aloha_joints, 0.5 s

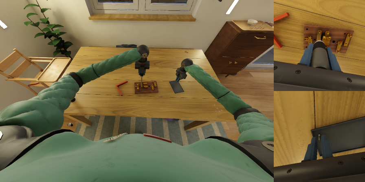R joints 32 47 -42 95 -125 92 108, 750 -387 36, -1 1 -100, -97 -22 1, 12. L joints 55 25 -67 107 61 -103 72, 684 -17 183, 0 -2 -100, 0 -100 2, 31. Torso joints 780. Camera 133 0 765, 54 3 -84, 4 -100 0
[0.958, 0.441, -1.167, 1.873, 1.059, -1.801, 1.252, 0.28, 0.559, 0.814, -0.727, 1.658, -2.190, 1.605, 1.890, 0.11, 0.780]

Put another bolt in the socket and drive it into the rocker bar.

[0.955, 0.441, -1.171, 1.871, 1.052, -1.797, 1.251, 0.19, 0.549, 0.819, -0.727, 1.647, -2.202, 1.584, 1.887, 0.11, 0.779]
